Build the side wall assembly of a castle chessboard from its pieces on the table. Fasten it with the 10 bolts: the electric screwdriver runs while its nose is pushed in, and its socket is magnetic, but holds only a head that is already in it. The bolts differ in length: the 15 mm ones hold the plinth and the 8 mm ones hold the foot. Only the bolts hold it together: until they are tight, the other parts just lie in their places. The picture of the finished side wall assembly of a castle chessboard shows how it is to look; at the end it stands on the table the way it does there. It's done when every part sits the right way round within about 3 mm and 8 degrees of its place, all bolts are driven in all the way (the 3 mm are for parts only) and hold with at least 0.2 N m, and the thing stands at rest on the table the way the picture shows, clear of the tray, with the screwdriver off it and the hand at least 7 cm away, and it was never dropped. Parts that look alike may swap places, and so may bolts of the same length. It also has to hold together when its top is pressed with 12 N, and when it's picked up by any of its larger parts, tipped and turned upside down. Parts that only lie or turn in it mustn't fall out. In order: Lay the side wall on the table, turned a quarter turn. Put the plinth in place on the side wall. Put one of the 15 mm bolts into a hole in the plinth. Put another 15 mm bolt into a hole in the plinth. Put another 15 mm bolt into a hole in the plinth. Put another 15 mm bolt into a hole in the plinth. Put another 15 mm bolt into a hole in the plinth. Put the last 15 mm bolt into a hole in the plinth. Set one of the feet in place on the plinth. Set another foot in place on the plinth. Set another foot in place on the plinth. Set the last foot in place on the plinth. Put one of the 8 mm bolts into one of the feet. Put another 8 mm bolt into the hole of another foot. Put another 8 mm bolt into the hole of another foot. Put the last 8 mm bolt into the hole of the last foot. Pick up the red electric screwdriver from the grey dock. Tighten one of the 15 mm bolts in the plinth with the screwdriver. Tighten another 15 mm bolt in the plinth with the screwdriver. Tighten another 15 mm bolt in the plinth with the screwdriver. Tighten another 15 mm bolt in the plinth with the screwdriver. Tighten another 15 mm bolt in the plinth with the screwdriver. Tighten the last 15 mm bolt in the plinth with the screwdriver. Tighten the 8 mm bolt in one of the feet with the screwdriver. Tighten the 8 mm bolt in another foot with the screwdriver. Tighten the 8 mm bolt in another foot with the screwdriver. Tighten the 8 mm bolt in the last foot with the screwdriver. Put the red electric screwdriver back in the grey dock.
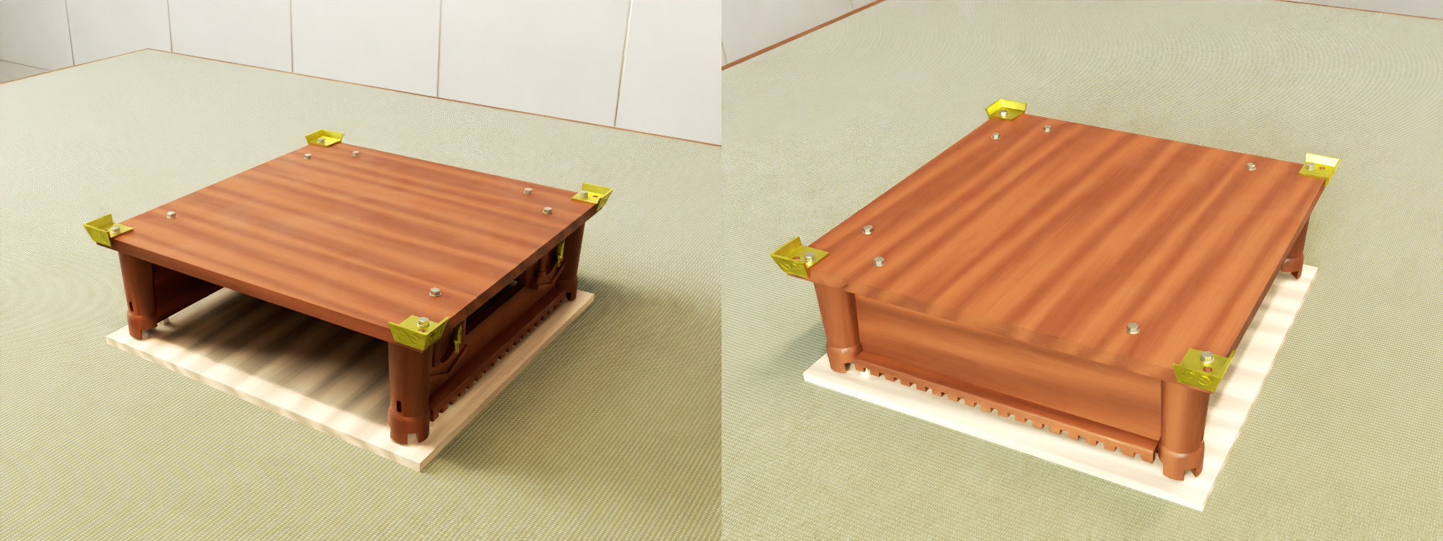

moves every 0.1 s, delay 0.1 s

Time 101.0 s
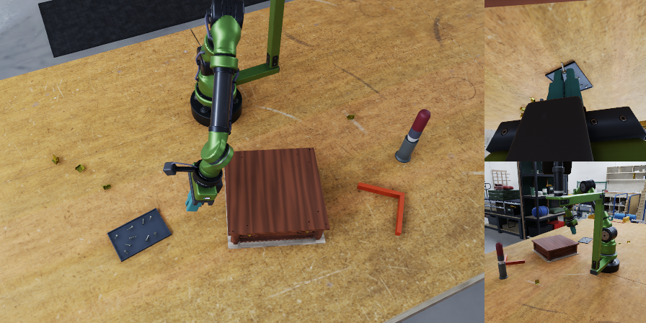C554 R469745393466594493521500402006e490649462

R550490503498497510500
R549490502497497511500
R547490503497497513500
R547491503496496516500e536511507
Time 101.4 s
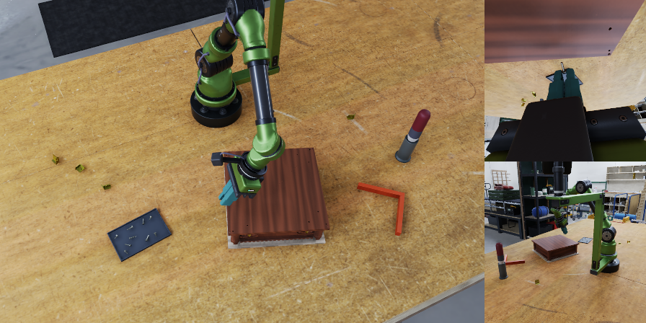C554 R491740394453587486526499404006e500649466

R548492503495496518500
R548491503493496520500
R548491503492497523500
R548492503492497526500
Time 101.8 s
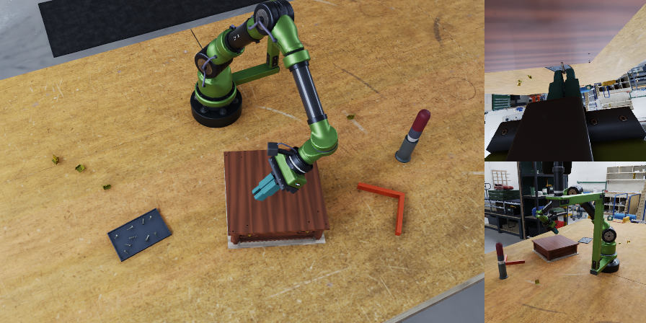C554 R512736396431569476532499405006e517656469

R547492502491496528500
R547492501489496529500
R546495501488496530500
R543499501488497531500
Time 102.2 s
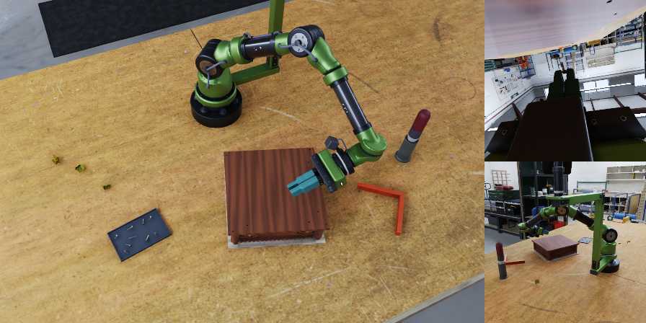C554 R533732397412531464537498407006e539676473

R538504501489498528500
R529509501491498522500
R518511501494498515500
R509510500497499508500
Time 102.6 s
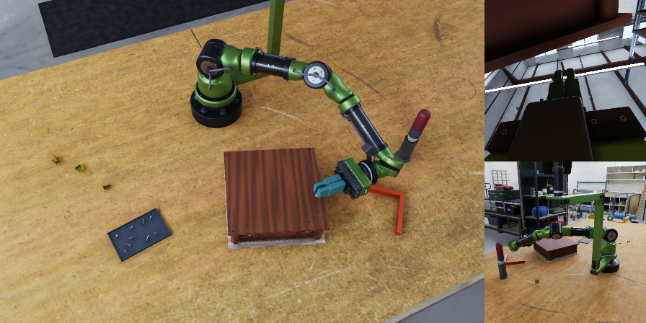C554 R548734399409491459542498409006e551707475

R504507500499500503500
hold
hold
hold
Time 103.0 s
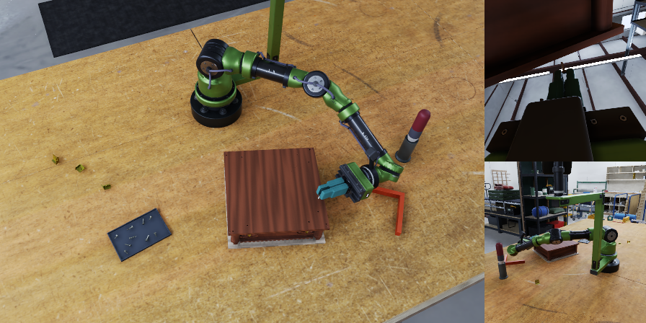C554 R550737399410486459542498409006e551715474

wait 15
R500500499
R500501497
R500502493
R501503490
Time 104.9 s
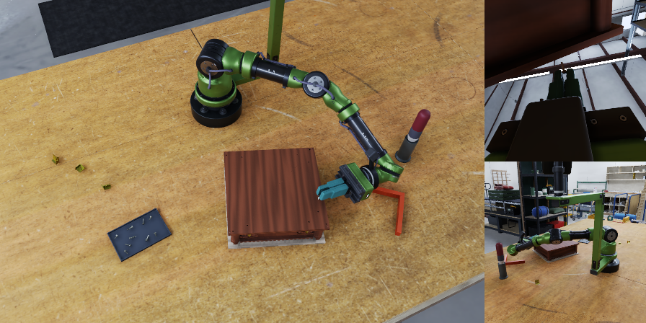C554 R550737398410486459542498409006e551715474

R501504488
R501504487
R500504490
R499504494
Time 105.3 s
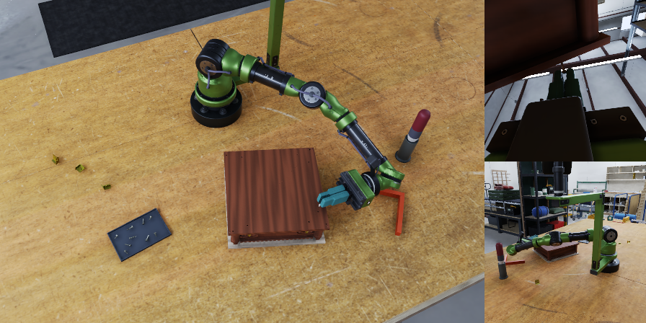C554 R550738393410486459542498409006e549721468

R499504498
R500504500
R500504500
R500503499
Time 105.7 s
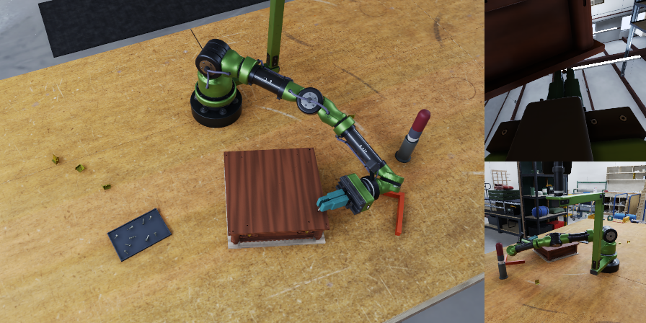C554 R550740392410486459542498409006e547724466

R500503499
R499503500
R499502500
R499503500
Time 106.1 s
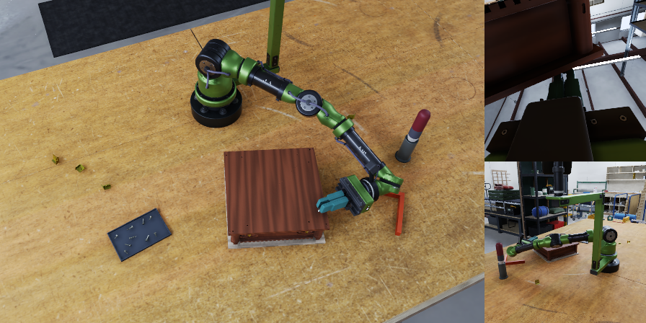C554 R550741392410486459542498409006e547725465

hold
hold
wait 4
R500501500
R500502500
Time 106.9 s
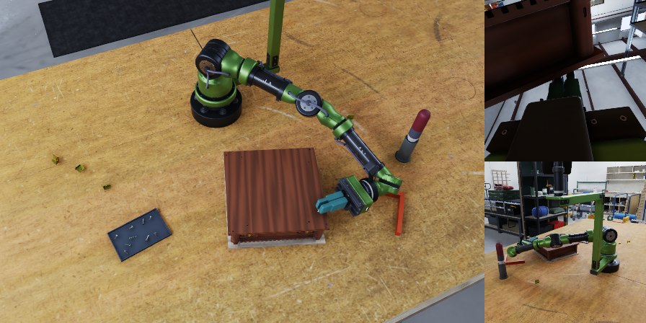C554 R549742392410486459542498409006e547725465

R500503500
R500503500500500500514
R500502500500500500504
hold
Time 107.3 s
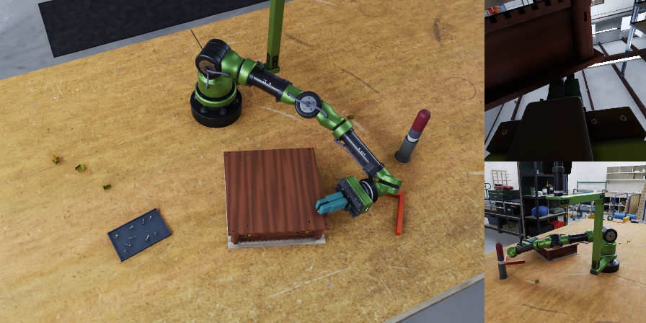C554 R549743392410486459542498409006e546726465

R500499500
R500497500500500500514
R501493500
R502489501
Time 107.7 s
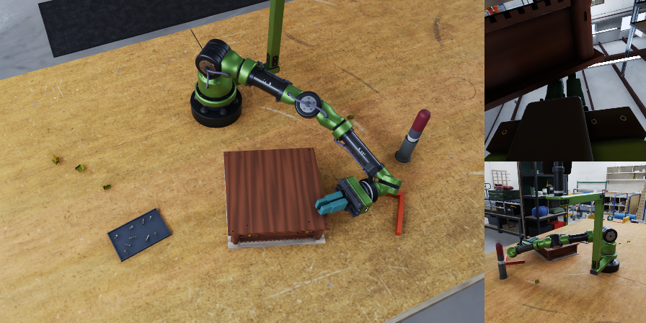C554 R549743392410486459542498409010e547726465

R503486501
R505485502
R504489502
R503493501
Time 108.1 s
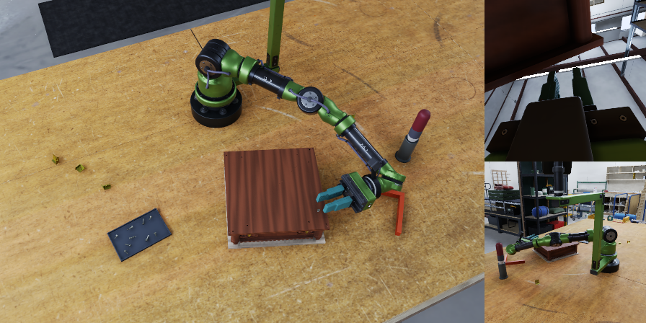C554 R551737392410486459542498409024e548723466

hold
R500499500
hold
hold
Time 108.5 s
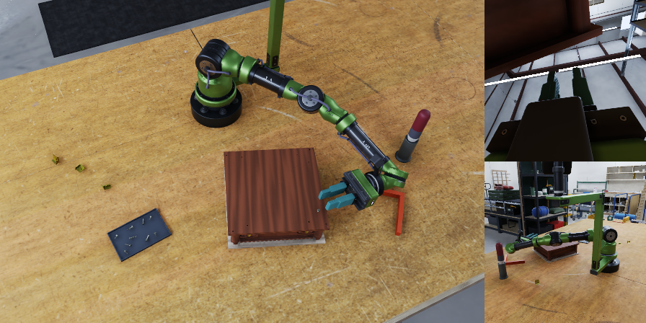C554 R551735392410486459542498409024e548722466

hold
hold
hold
hold
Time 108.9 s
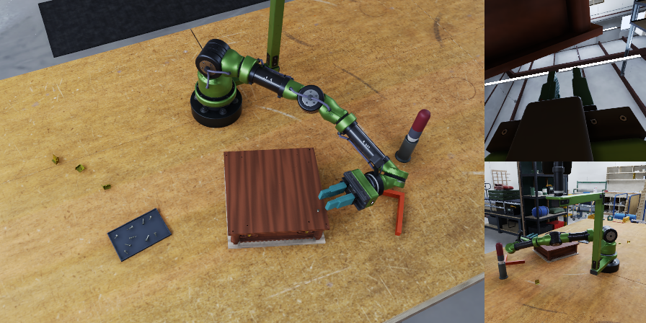C554 R551735392410486459542498409024e548722466

hold
hold
hold
hold
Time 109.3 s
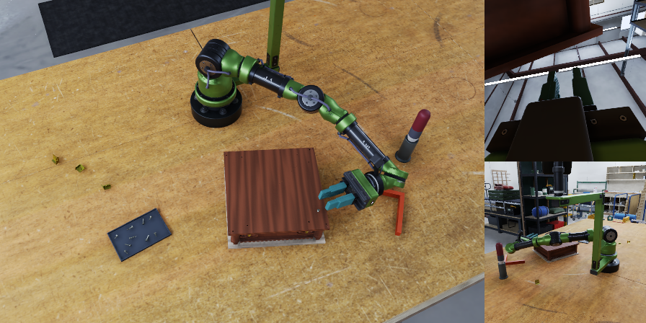C554 R551735392410486459542498409024e548722466

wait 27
R500500500500500500504
R498499499
R496497498499501499500
R489494494497502497500
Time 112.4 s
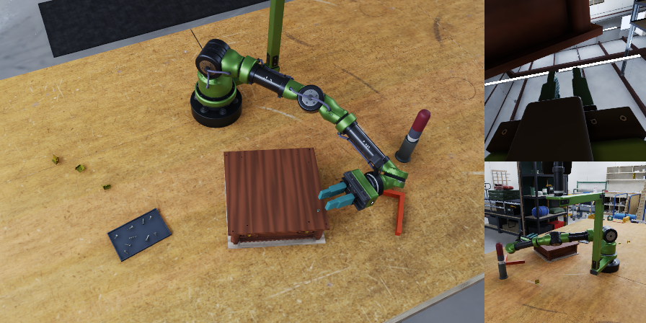C554 R551735392410486459542498409024e548721466

R480492490495504494500
R471492485492506491497
R463494481490507489500
R457496480488509487500
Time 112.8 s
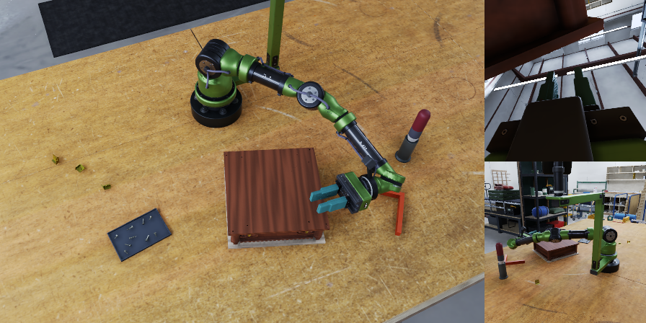C554 R543732388407491465536488407028e547716464

R454499481486510486500
R452502482484511486500
R451504484483512486500
R451505487482513486500
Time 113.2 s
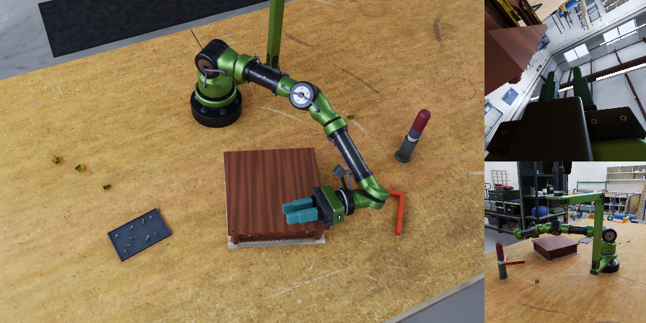C554 R523732379402505479517463409025e541707455

R451507490481514486500
R450510493480515486500
R450512495479517486500
R452513498477519487500
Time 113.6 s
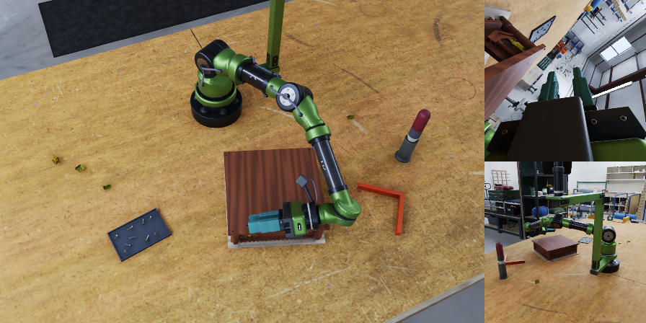C554 R502735374403523496488438422025e531700446

R454514501476520487500
R456514504476521488500
R459514505477522489500
R463513506477522490500
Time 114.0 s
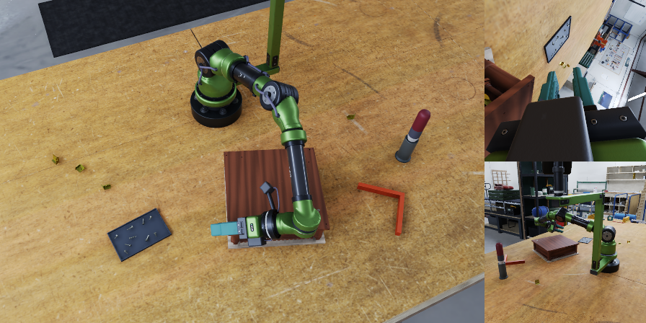C554 R481741374411543513456422456025e521692440

R467513507477523491500e474483493
R471514507477525492500
R474513508478525493500
R476513510479526494500
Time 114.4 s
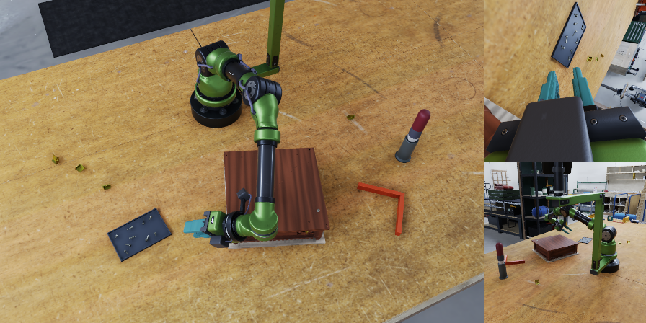C554 R466747377425562524437422502025e510685436

R478512511479527494500
R480510510480527495500
R482510510481527495500
R483510509482528495500
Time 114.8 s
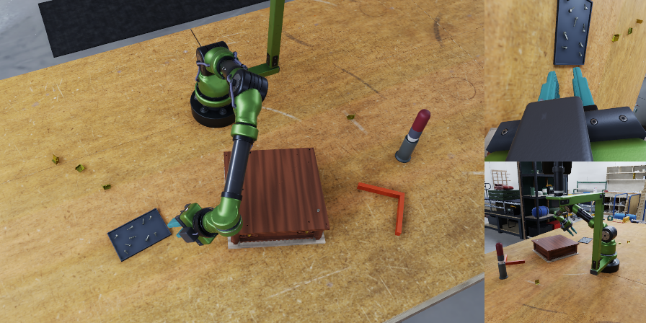C554 R456752381442576529441437550025e502680436

R485508507482529496500
R486507507483530497500
R487506507484530497500
R488506506484530497500
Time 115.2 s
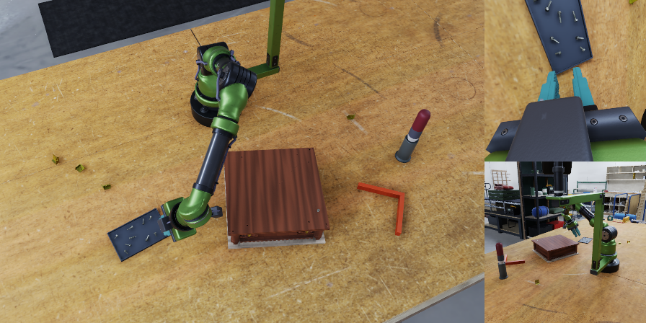C554 R450756384460587528468458585025e495676436

R489505506485530497500
R490505506486530497500
R490504505487531497500
R490503504487531497500
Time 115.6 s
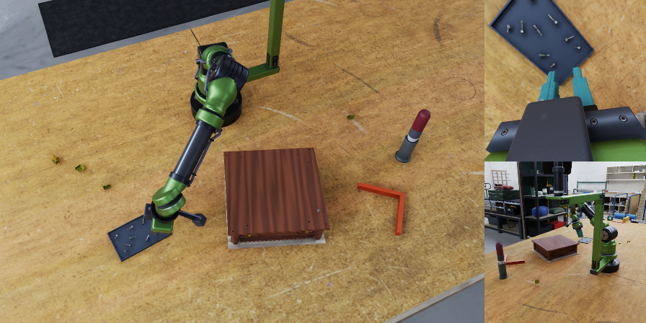C554 R445759387477595522509480598025e491672437

R490502503488531496500
R489501503488532496500
R489501503489532497500
R489501503490532497500
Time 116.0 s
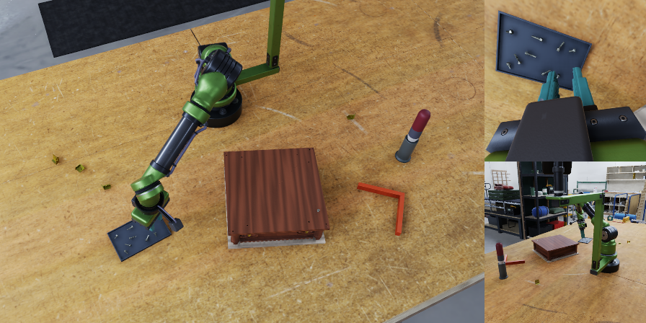C554 R440760388490599511553496585025e487669439

R489501502490532496500
R489501502490531496500
R490503502491529496500
R491504502493525496500
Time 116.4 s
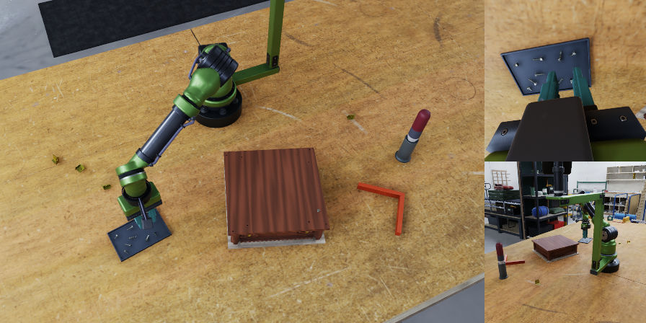C554 R435760389498600499586502550025e485668440

R493505502495520497500
R495505501497513498500
R498504501499506499500
R499502500
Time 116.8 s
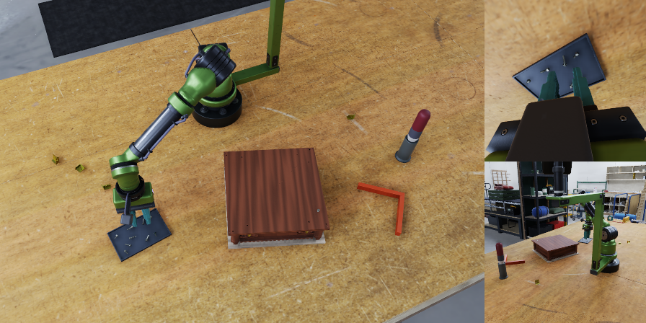C554 R432762390502600491598500522025e483668440

R500501500500500500500
hold
hold
hold
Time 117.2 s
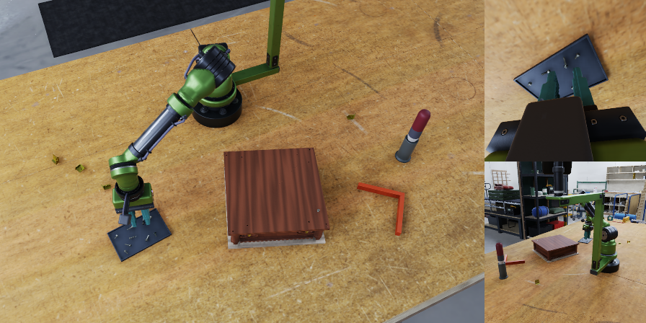C554 R432763390502600490598500520025e483668439

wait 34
R500501500500500500487
R500502499
R501503498
R501505498500499500500
R501507497
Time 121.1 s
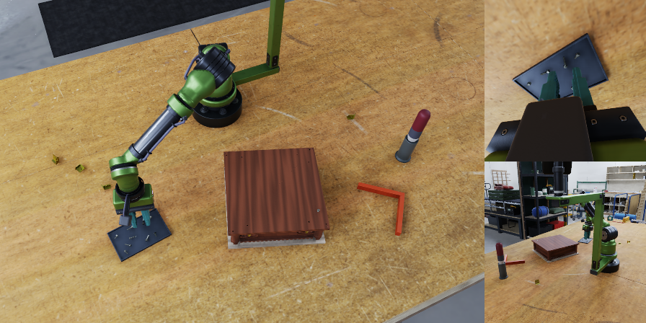C554 R432763390502600490598500520017e483668439

R501507497500499500500
R501506498
R501505499
R500504500
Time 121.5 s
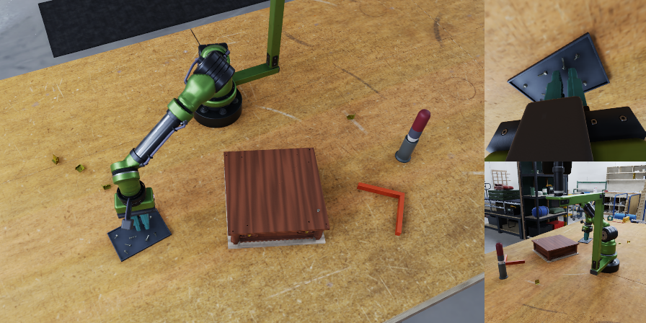C554 R432766389502600491598500522012e483670438

R500504501
R500504501
R500503500
R500503500
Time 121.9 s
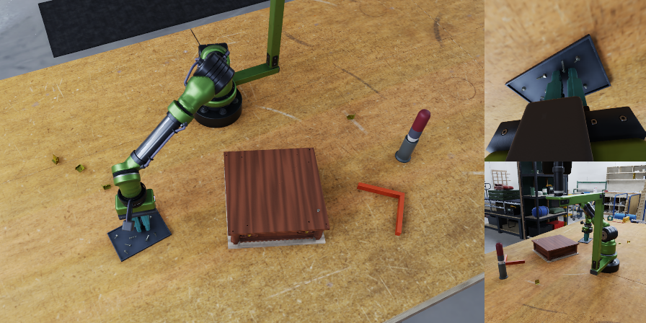C554 R433768389502600490598500522012e483671437

R500502500
hold
R500502501500500500488
hold
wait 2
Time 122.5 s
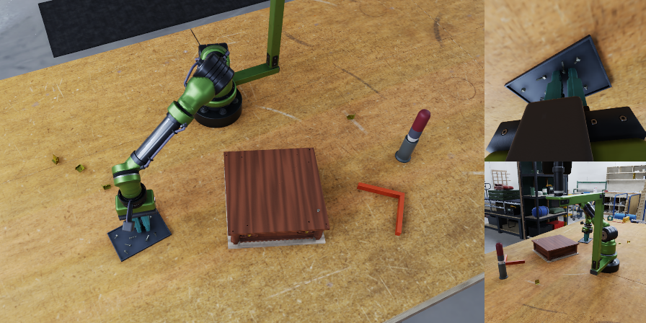C554 R433769389502600490598500522012e483671437

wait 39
R500501500
R500499500
R500494499499499500500
R502487498498498500500
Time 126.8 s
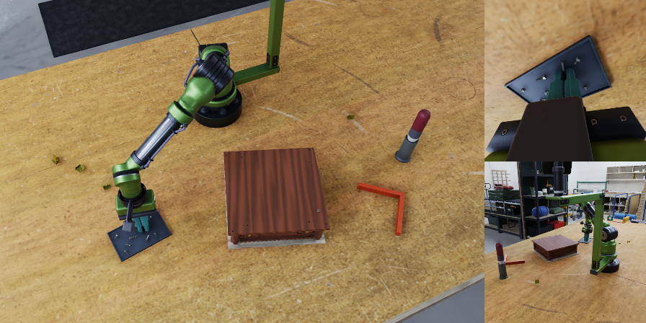C554 R433769389502600491598500522006e483671437

R508482494496495499500
R517479487493489497500
R527478481489483496500
R536477477485477494500
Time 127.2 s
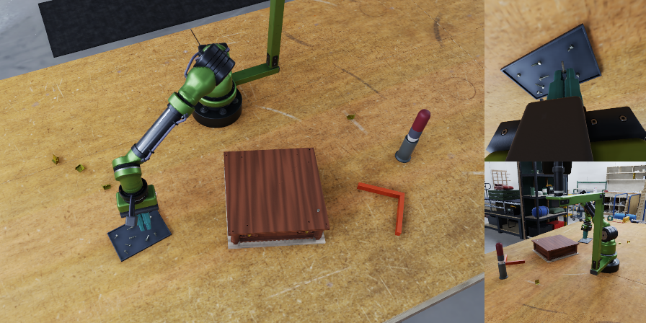C554 R436762386505599484595500530006e483666441

R543477475484474491500
R548479476484472488500
R551481479484472487500
R551482484486472485500
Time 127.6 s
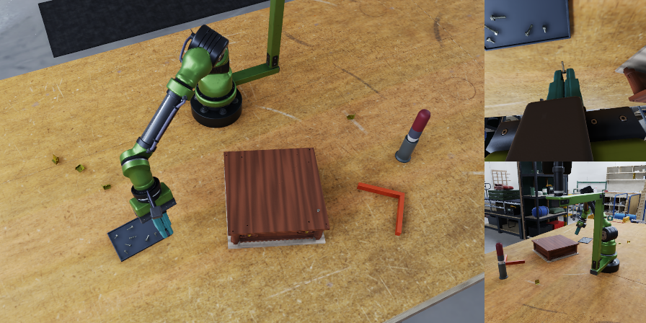C554 R454752376527591469577499563006e479659447

R551484488488472484500
R552485492489472483500
R554486497491472481500
R554487500493472480500
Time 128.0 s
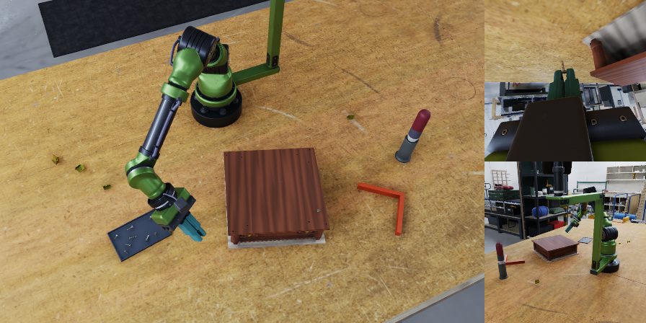C554 R477745371560575471544499590006e473660446

R554488504495471480500
R553488507497471480500
R552488510500472480500
R551489513502472480500
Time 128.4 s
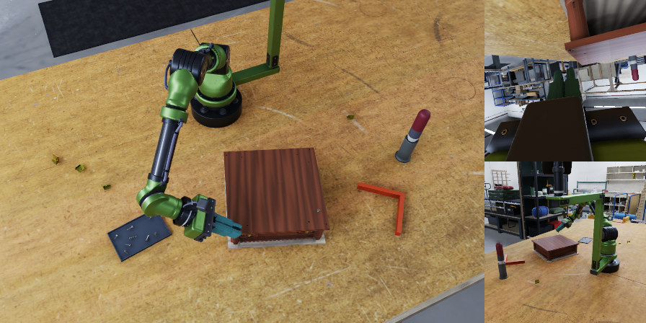C554 R501739372586551499502499600006e468670438

R548491517504473480500
R545494520506474481500
R539497520506477484500
R530502517505481488500
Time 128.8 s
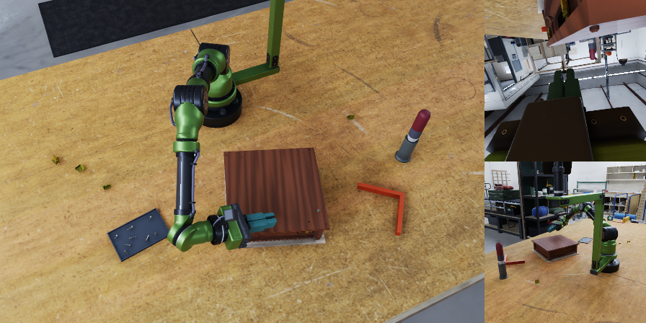C554 R522735380589524538462499592006e470688428

R520504512504487492500
R511504507503494495500
R504503503501498498500
hold
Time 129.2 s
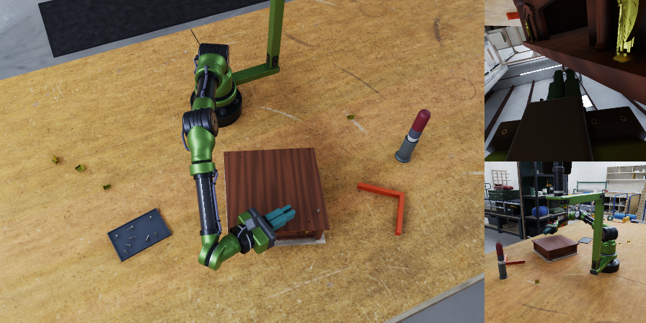C554 R531737385582510556444500583006e474701424

hold
hold
R500500500
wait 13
R501500500
R502500500
R504501500
